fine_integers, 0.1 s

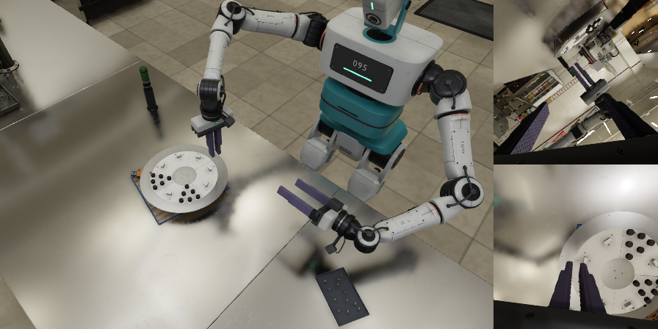R 542 -256 129, 0 0 -100, 97 -23 0, 13. L 511 48 170, 0 -100 0, 87 1 50, 100. Base. Camera 1085 381 1025, -49 -44 -76, -68 73 1
54215,-25550,12872,-24628,-19505,19,1282,51068,4799,17047,14073,8155,-8124,10012,0,0,0

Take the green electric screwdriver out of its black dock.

54138,-25763,12860,-24668,-19450,23,1282,51104,4628,17047,14096,8128,-8156,10012,0,-1,-44
